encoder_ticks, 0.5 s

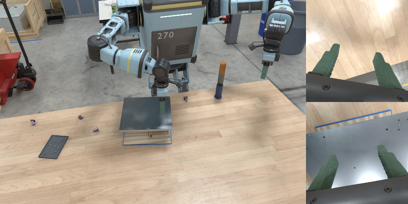R joints 100 35 -99 100 -96 80 -14, 467 -157 168, -1 0 -100, 98 -18 -1, 70. L joints 123 58 -111 99 -81 84 -87, 479 351 281, 0 0 -100, -81 58 0, 60. Torso joints 486. Base. Camera 1379 -349 927, -77 12 -62, 19 98 -4
3184,2448,927,3185,959,2955,1886,70,3451,2711,788,3179,1122,2999,1061,60,486,0,0,2048

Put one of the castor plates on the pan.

3151,2359,944,3175,1057,2995,1589,33,3451,2712,788,3179,1122,2999,1061,60,486,0,0,2048
